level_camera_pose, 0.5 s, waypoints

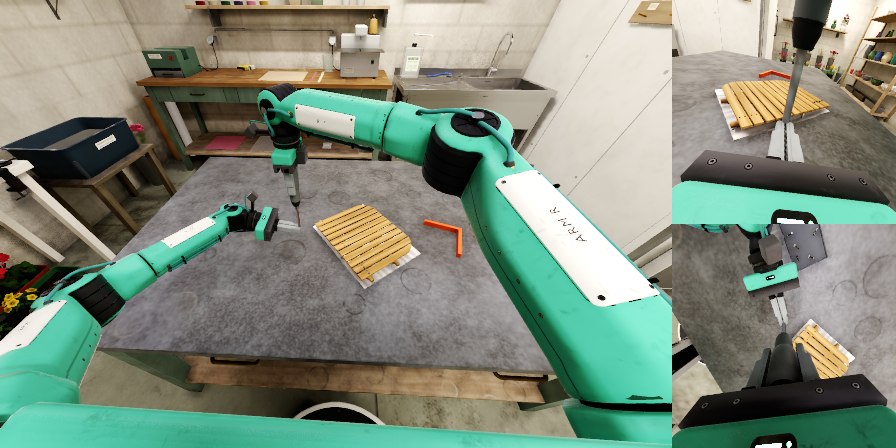R -117 355 522, 0 100 0, 12 0 99, 34. L -127 521 523, 98 19 -5, -5 0 -100, 2. Base. Camera 600, 0 69 72, 100 0 0
R471589380500600500512500599034 L468630381598519495495500400002 B500500500

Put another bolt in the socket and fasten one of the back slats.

R472588380500600500512500599025 L467631380598519495495500400010
